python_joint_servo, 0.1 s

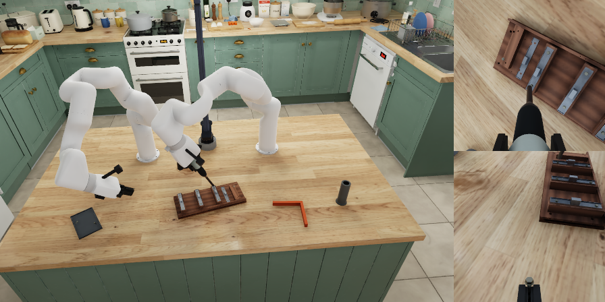R joints -33 23 10 117 33 82 -151, 451 -347 109, -27 74 -61, 93 37 4, 2. L joints 45 38 3 62 -6 106 87, 442 -45 230, -24 36 -90, 58 -69 -43, 34. Camera 1444 44 1028, -80 4 -60, 7 100 -3
right.servo_j([-0.571, 0.394, 0.183, 2.040, 0.568, 1.431, -2.637])
right.gripper.move(0.002)
left.servo_j([0.777, 0.659, 0.060, 1.085, -0.107, 1.842, 1.519])
left.gripper.move(0.034)

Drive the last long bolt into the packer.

right.servo_j([-0.578, 0.453, 0.201, 2.053, 0.631, 1.475, -2.639])
right.gripper.move(0.000)
left.servo_j([0.781, 0.614, 0.069, 1.044, -0.087, 1.860, 1.522])
left.gripper.move(0.000)
